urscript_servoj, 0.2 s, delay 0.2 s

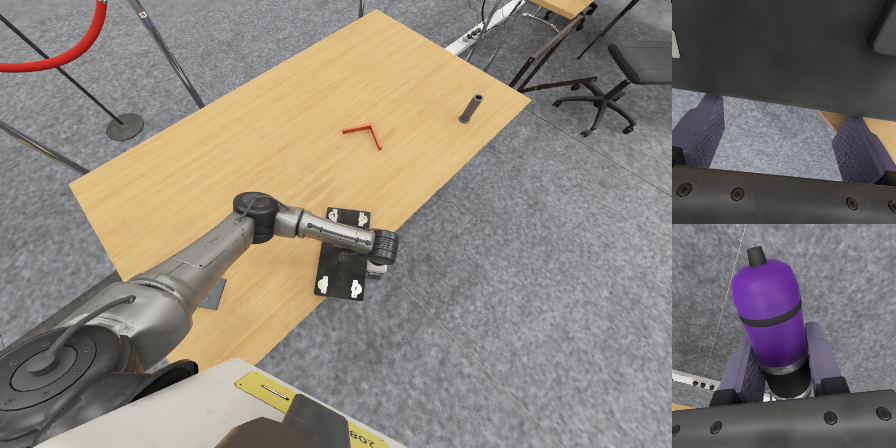R joints -35 140 -65 113 46 25 -35, 165 -653 996, 0 -1 -100, -98 -21 0, 36. L joints 52 13 -90 92 52 -83 8, 402 -29 777, 0 0 -100, 96 27 0, 94. Torso joints 382. Base. Head 23 68. Camera 212 22 1506, 34 14 -93, 39 -92 0
servoj([-0.6183, 2.4512, -1.1408, 1.9701, 0.8020, 0.4427, -0.6170]) # right
rq_move(158) # right
servoj([0.8994, 0.2209, -1.5762, 1.6056, 0.9084, -1.4537, 0.1310]) # left
rq_move(0) # left
set_torso([0.382])
set_base([0.000, 0.000, 0.0000])
set_head([0.4050, 1.1953])

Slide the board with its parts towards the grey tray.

servoj([-0.6172, 2.4530, -1.1424, 1.9726, 0.8014, 0.4443, -0.6174]) # right
rq_move(254) # right
servoj([0.8948, 0.2626, -1.5874, 1.6522, 0.9011, -1.4507, 0.1155]) # left
set_base([0.000, 0.000, 0.0005])
